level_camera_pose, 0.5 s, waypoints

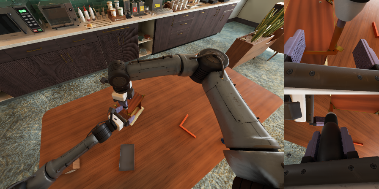R -85 405 258, -1 100 0, 28 0 96, 34. L -98 552 258, 61 26 75, 77 1 -63, 94. Base. Head -27 54. Camera 763, 0 81 59, 100 0 0
R479601315499600500528500596034 L476638314561526575577501437094 B500500500 E500500

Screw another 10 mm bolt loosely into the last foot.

R479601315499600500528500596000 L476638314561526575578500437094
